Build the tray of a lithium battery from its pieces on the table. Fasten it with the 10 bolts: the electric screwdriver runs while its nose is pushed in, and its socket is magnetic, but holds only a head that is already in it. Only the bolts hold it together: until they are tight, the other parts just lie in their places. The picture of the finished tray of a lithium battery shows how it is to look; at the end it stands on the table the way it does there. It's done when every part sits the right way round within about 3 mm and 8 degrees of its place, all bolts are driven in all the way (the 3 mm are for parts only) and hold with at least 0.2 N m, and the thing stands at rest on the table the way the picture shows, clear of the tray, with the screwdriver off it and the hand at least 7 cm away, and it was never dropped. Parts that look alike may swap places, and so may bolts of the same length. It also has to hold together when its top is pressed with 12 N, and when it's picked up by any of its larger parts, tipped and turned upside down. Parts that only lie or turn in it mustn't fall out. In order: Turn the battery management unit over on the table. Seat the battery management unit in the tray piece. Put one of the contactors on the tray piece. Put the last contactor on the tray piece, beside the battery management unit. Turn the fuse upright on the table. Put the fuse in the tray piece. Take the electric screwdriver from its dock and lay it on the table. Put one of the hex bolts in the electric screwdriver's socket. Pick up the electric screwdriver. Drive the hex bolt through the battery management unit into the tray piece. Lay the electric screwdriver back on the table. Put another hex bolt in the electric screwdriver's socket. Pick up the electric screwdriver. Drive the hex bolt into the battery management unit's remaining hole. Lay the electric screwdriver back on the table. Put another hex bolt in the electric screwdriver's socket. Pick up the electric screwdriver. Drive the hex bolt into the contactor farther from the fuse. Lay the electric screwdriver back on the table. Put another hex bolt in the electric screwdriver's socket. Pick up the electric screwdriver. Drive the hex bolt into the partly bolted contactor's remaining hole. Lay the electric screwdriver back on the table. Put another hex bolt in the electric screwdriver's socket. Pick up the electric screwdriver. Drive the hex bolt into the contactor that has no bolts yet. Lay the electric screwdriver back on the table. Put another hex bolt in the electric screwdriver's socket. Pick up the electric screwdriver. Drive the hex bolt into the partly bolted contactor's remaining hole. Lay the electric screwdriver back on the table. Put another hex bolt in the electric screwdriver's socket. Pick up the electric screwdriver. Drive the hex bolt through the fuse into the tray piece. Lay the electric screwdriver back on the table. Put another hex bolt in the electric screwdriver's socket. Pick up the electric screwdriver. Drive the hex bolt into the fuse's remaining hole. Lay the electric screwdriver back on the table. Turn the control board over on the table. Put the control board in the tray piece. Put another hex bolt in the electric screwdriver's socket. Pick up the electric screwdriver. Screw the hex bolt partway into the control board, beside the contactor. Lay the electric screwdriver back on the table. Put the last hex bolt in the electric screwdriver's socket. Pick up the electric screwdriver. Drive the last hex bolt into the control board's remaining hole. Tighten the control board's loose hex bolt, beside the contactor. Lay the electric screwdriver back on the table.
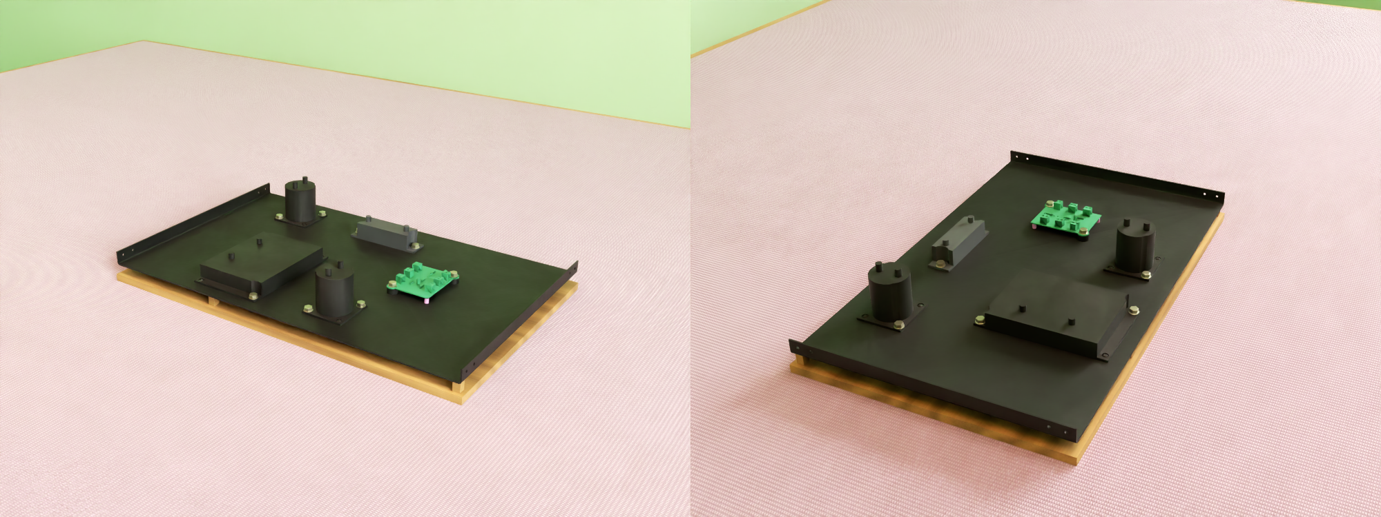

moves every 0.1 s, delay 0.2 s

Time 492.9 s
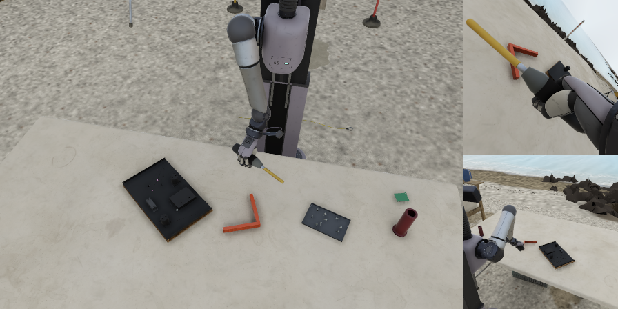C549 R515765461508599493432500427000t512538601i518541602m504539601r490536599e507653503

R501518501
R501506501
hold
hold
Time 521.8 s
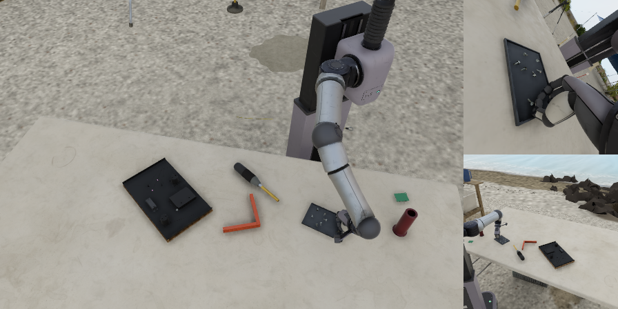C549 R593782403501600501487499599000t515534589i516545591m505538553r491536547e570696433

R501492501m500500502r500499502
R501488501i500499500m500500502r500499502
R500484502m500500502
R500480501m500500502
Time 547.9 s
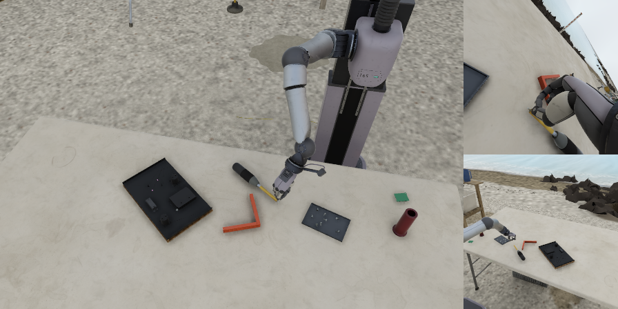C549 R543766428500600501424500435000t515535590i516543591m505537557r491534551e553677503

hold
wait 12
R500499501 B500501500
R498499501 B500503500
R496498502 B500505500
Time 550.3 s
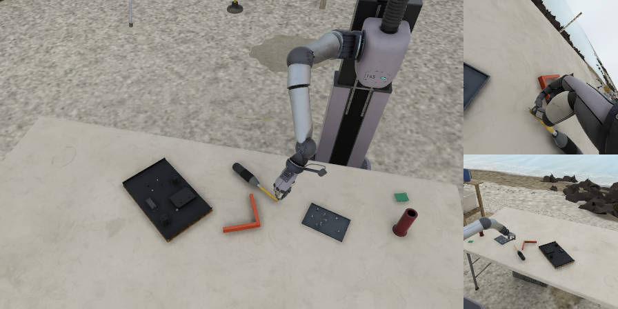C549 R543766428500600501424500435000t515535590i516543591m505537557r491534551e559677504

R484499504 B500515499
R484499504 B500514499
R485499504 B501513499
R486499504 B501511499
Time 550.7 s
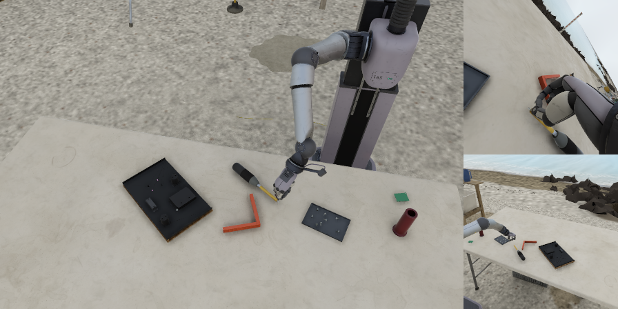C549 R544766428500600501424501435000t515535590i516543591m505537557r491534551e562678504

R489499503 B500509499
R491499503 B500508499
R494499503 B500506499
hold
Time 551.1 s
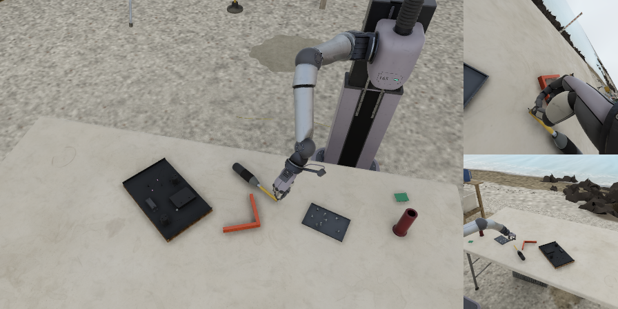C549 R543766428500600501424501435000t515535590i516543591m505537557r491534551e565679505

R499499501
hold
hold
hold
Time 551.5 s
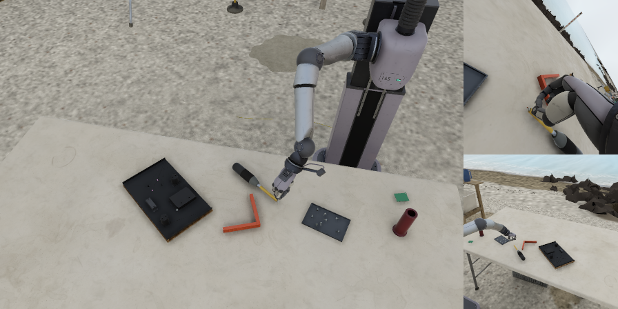C549 R542766429500600501424501435000t515535590i516543591m505537557r491534551e566679505

hold
hold
hold
hold
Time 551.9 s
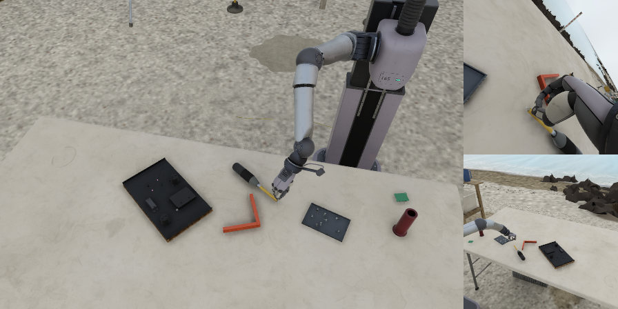C549 R542766429500600501424500435000t515535590i516543591m505537557r491534551e566679505

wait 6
R495498507
R483496521
R471495534t500502499
R464495543
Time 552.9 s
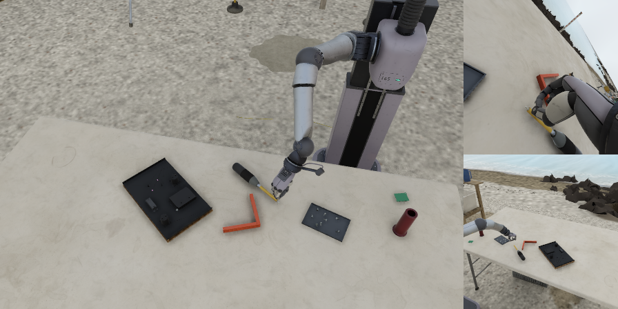C549 R540765431500600501424500435000t515535590i516543591m505537557r491534551e564678507

R461495546
R461495547
R462495547500500501500
R462496547
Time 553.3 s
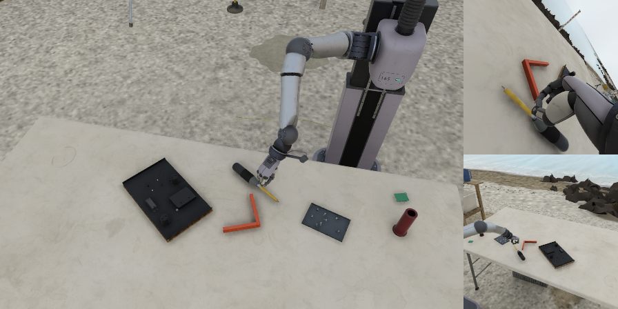C549 R527764446500600500424500435000t515535590i516543591m505537557r491534551e556676521

R469497539
R481498525
hold
hold
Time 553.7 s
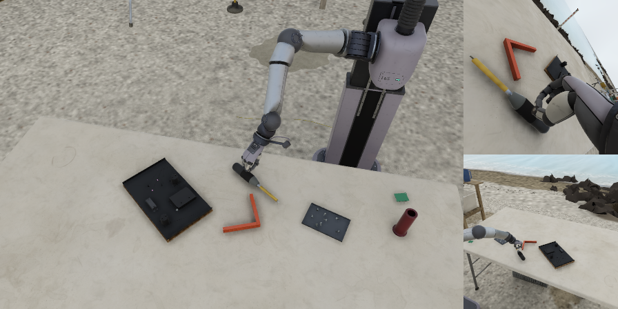C549 R515763460499600500424500435000t515535590i516543591m505537557r491534551e552677533

hold
hold
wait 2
Rt500499502i499502503m500499502r500500501
Rt500489510i497516513m499499516r500497509
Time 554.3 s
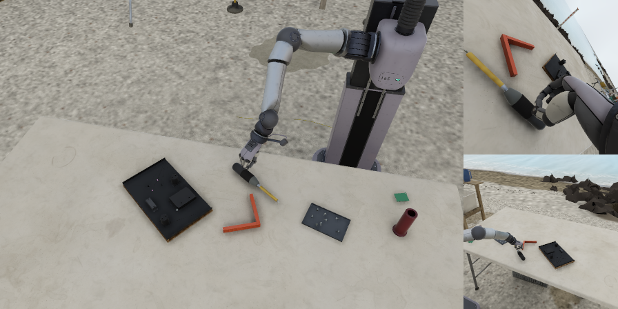C549 R515763460499600500424500435000t515535590i516543591m505537557r491534551e552677534

Rt499471515i498532515m498519539r499505534
Rt498460511i500537509m498539543r498533549
Rt499467504i501529501m499547530r498555541
Rt499480499i504516498r498547519
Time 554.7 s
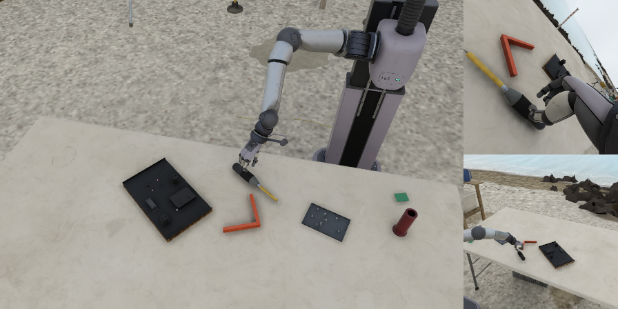C549 R515763460499600500424500435038t514511605i514573606m504550594r491537584e552677534

R501499500t500491498i502507499m500516502r501525502
Ri503502499m500511500r500512498
hold
hold
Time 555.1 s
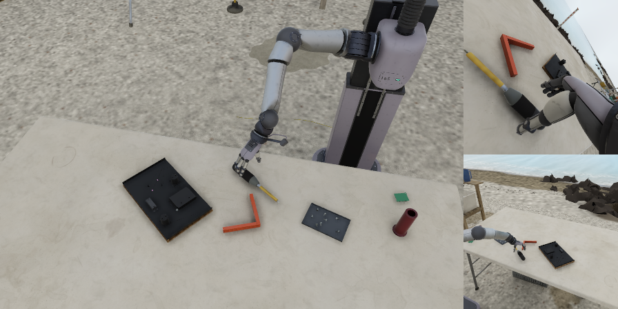C549 R515763460499600501424500435081t513491603i517587605m503585606r490585603e552677534

hold
Rr500501500
hold
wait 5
Rt500503501i500501500m500498500r500498500
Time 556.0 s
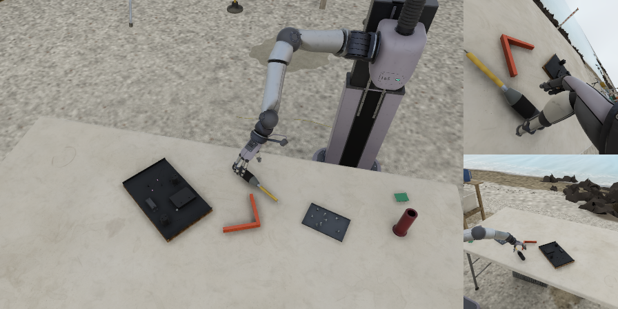C549 R515763460499600500424500435081t513490603i518585605m503589605r489590602e552677534

R500507500t500514501i500492500m500490500r500490500
R499519499500499500500t500515501i500490500m500488500r500488500
R498528499i500490499m500488500r500489500
R499530499t500505500i500499500m500498500r500494500
R499527500t500519499i500490500m500493500r500495500
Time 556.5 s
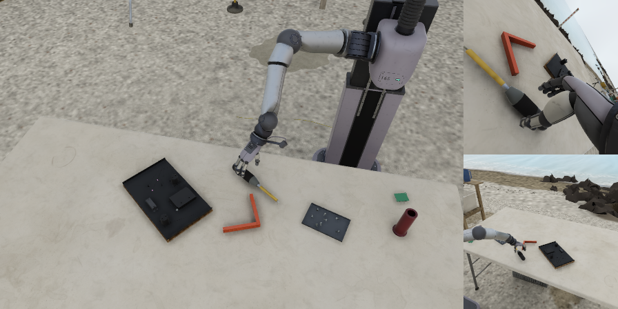C549 R514768460499600501424500435060t513504605i518575606m503578605r489579602e552679531

R500522500t499500500i500499500m500497500r500497500
R500515499
R500508499t500491500
hold
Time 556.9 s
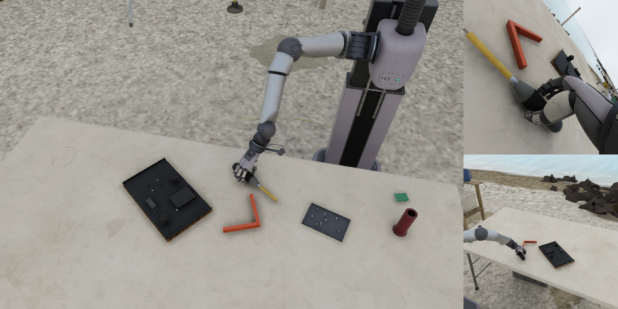C549 R514776460499600501424500435048t513512605i518571606m503573605r489574602e552683527

Rt500501500i500499500m500498500r500499500
Rt500504500i500495500m500495500r500495500
hold
Rt500504500i500495500m500495500r500495500
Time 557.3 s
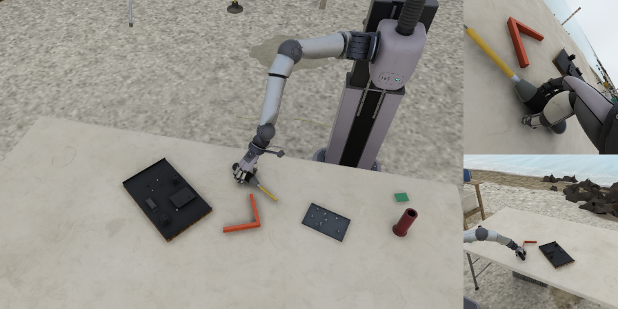C549 R514778460499600500424500435052t513507605i518572605m503572605r489573602e552684526

Rt500504500i500495500m500495500r500495500
Rt500504500i500495500m500495500r500495500
Rt500504500i500495500m500495500r500495500
Rt500504500i500495500m500495500r500495500
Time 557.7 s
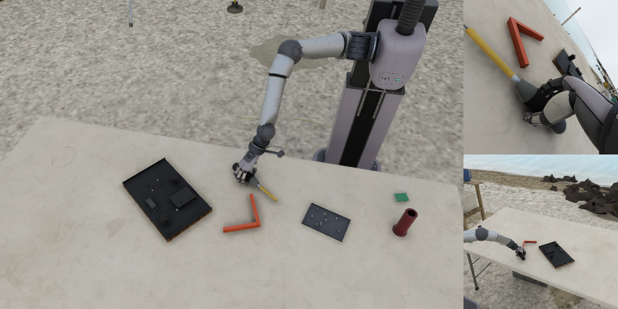C549 R514778460499600500424500435041t513512605i518566605m503565605r489566602e552684526

Rt500504500i500495500m500495500r500495500
Rt500505500i500495500m500495500r500495500
Rt500505500i500494500m500495500r500499500
R502499501t500503500i500498500m500499500r500499500
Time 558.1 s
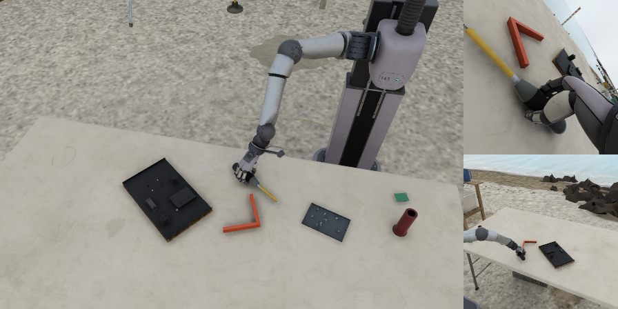C549 R514778460499600500424500435032t513515605i518560606m503560606r489561602e552684526

Rt501518495i500491497m500495498r500497499
Rt503532489i499483494m500491496r500494499
Rt504538484i499478492m500488495r501493498
hold
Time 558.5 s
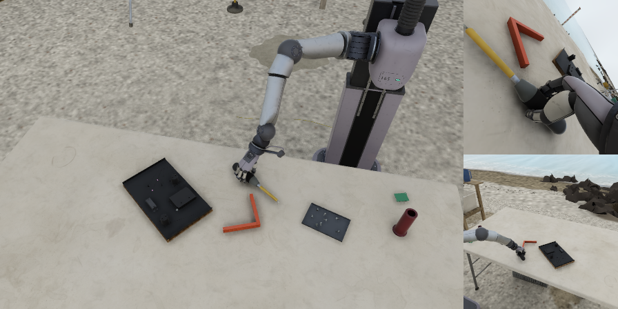C549 R514778460499600501424500435028t513519604i518559605m503559605r489560602e552684526

R501497500t503536484i500476491m501487495r501494498
hold
Rm501487496r500495499
Rt501535484
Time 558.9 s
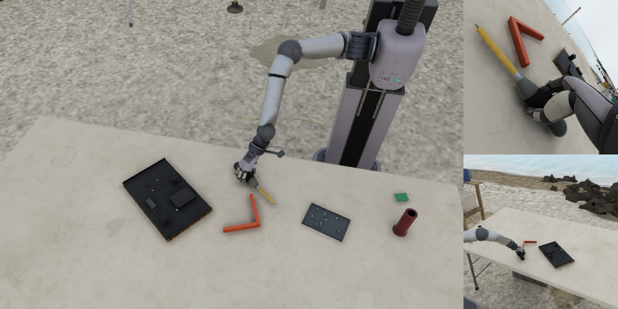C549 R514778460499600501424500435026t515520604i517559605m503558605r490559602e552684526

hold
hold
R501492501
R501482501
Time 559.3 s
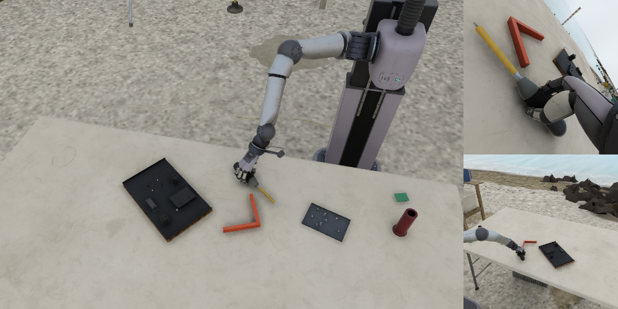C549 R514778460499600501424500435026t515520604i518559605m503558605r489559602e552684526

R501471502t500535484e497487515
R501461502r501494499
R501454501501500501500
R502450500502499502500
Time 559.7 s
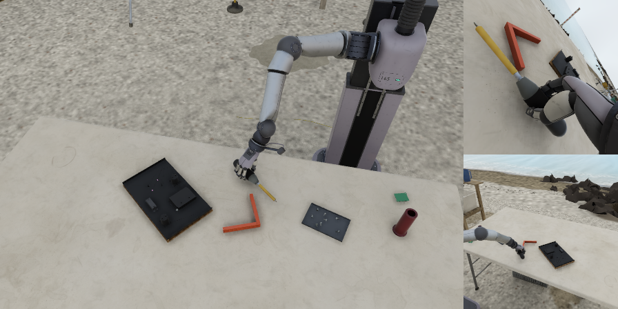C549 R513770460499600500424500435026t514520604i518559605m503558605r489559602e552680530

R503452499506499505500
R503457498511498509500
R504464497516497514500r500493498
R505472496522496519500
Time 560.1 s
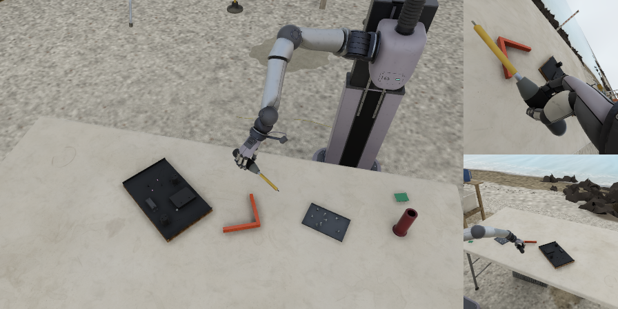C549 R514755460494600506425500434026t514520604i518558605m503558605r490559602e553673534

R506478495525495524500
R506483494527494526500
R506485494528493527500
R506487496528494528500t500535485
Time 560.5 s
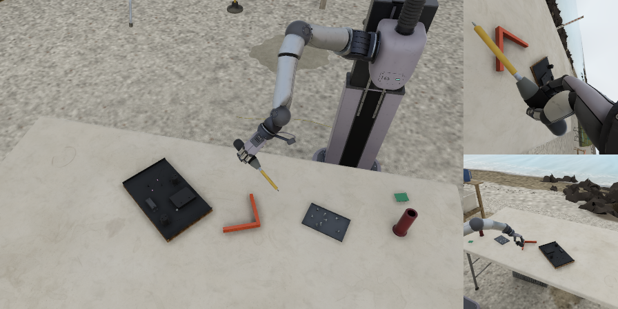C549 R514746459468589532429500430026t514520604i518558605m503558605r489559602e560665522

R506487497527494529500
R506488498526493529500
R506488499526493530500
R505489500526493530500
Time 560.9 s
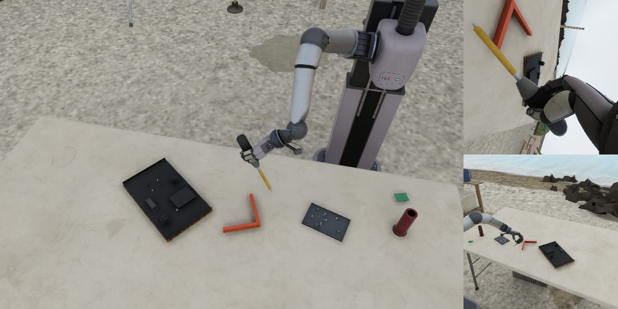C549 R515741458440559554434501425026t514520604i518558605m503558605r489559602e571664507

R504490501524493529500
R504492500522494527500
R503497500518494524500
R502503500514495519500
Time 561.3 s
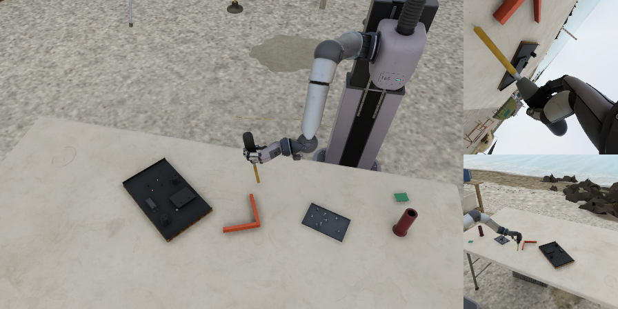C549 R515737458421517559440503420025t514520604i518558605m503558605r489559602e580669495

R502506501510497514500
hold
Rt499535485
hold
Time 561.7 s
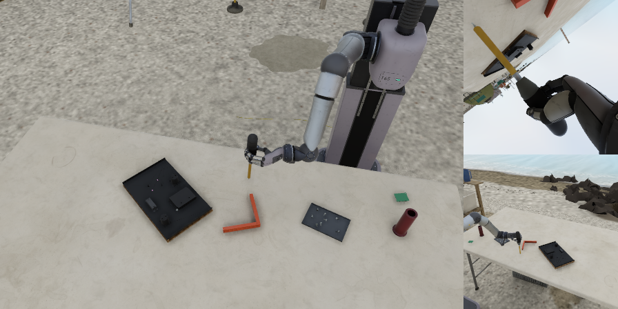C549 R516738457418494557443503418025t514520604i518558605m503558605r489559602e584677490

hold
R501498501
hold
hold
Rm500487495
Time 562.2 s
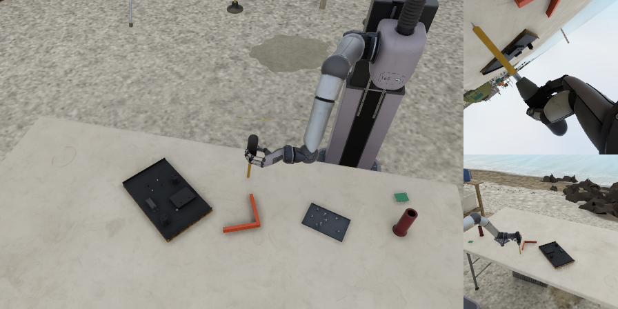C549 R516738457418493557443503418025t513520604i518558605m503558605r489559602e584677490

hold
hold
Rm501487495
hold
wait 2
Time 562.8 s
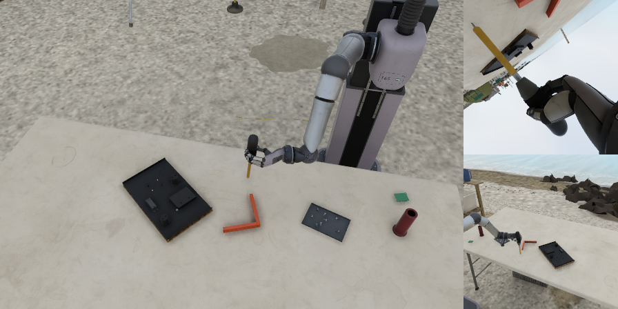C549 R516738457418493557443503418025t513520604i518558605m503558605r489559602e584677490

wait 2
R501499501
R501502502
R501504502
R501504501
R502504501
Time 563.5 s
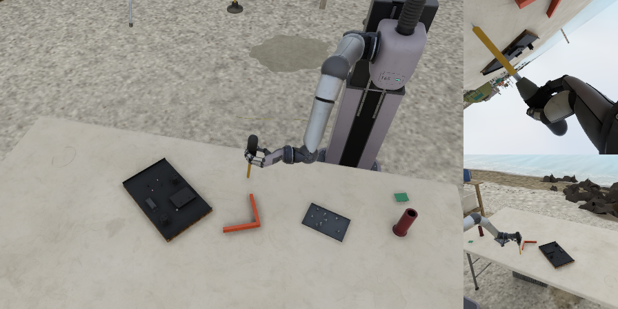C549 R516739458418493557443503418025t513520604i518558605m503558605r489559602e584678490

R502504501
R502505501t499534485
R501505501
R501498501
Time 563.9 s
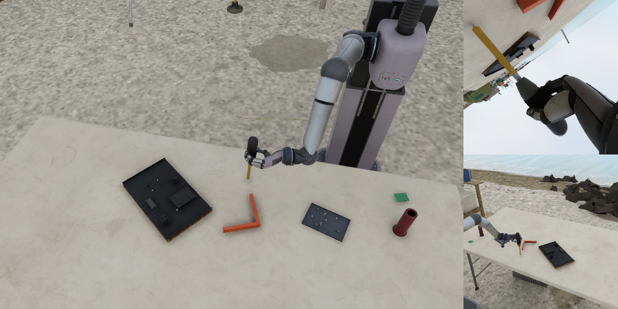C549 R516740458418493557443503418025t513520604i518558605m503558605r489559602e584680490

hold
R501497501
hold
hold
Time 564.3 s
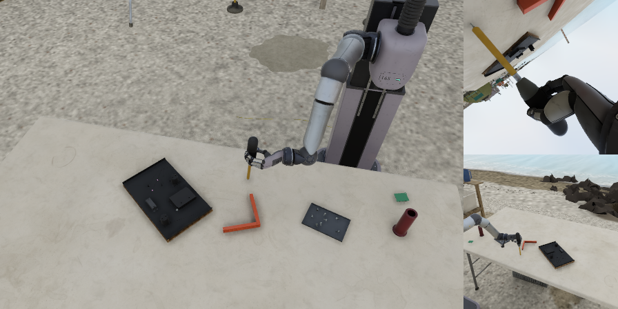C549 R516741458418493557443503418025t512520604i517558605m503558605r489559602e584680490

hold
hold
hold
hold
hold
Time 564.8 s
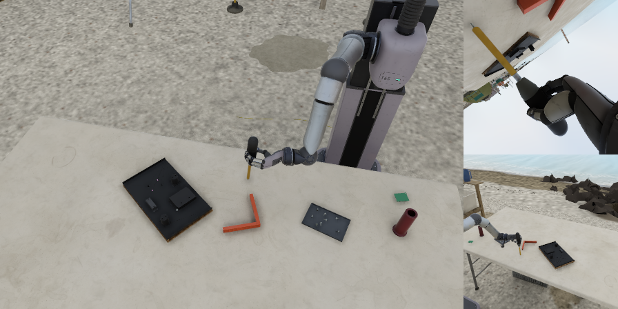C549 R516740458418493557443503418025t512520604i517558605m503558605r489559602e584679490

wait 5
Rt499519495i500488497m500493498r501497499
Rt501500500i500499500m500499500r500499500
Rt500499500i500501500m500501500r500501500
Rt499498500i500503500m500503500r500503500
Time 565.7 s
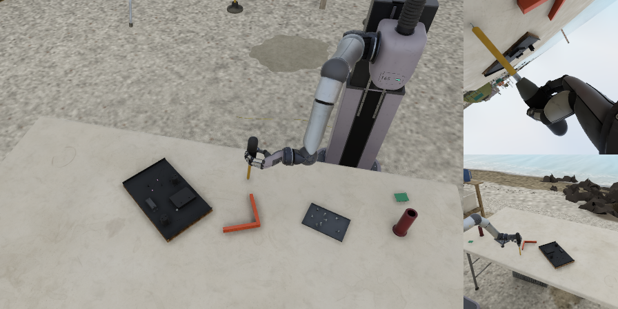C549 R516740458418493557443503418027t513518604i518559605m503558605r489559602e584679490

Rt499499500i500504500m500504500r500504500
hold
R497499502499500498500t500498500i500501500m500501500r500501500
R491498505496500495500t500499500i500499500
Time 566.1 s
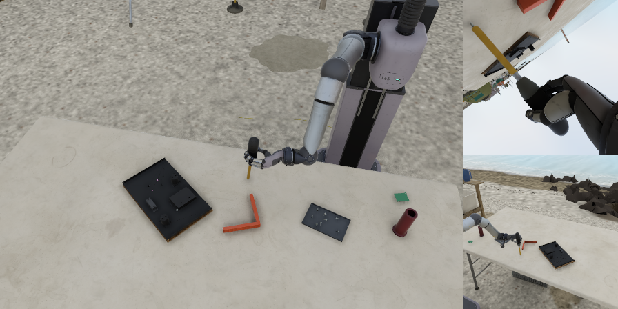C549 R516740458418493557443503418033t513516604i518562605m503561606r489562602e584679490

R485498509493500492500t500501500
R481498511491500490500
R484499510492500491500
R491499506
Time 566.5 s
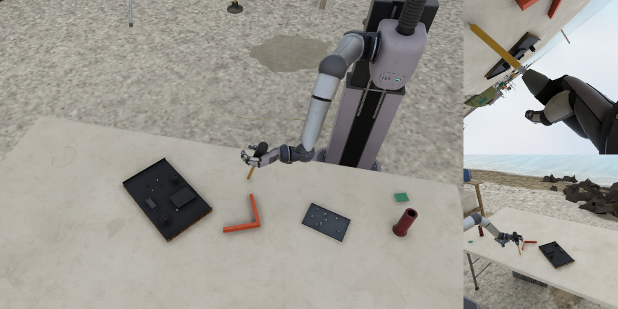C549 R511740460418503557443502418033t513516604i518562605m503562606r489563602e581676493

hold
R500498500499499500500
Ri500495500m500494500r500495500
hold
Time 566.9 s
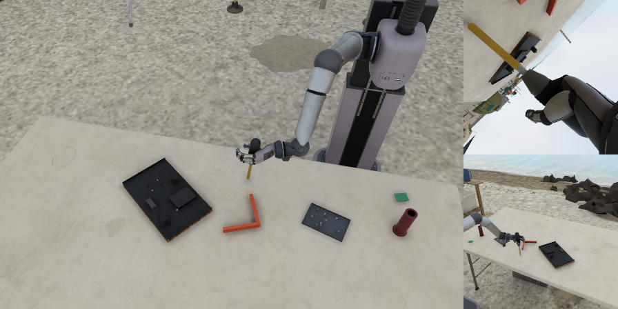C549 R509741461418510556444502417033t513517604i518561605m503562606r489563602e579674495

R501499501i500494500m500494500r500495500
R501499501i500494500m500494500r500495500
Ri500494500m500494500r500495500
Ri500494500m500494500r500495500
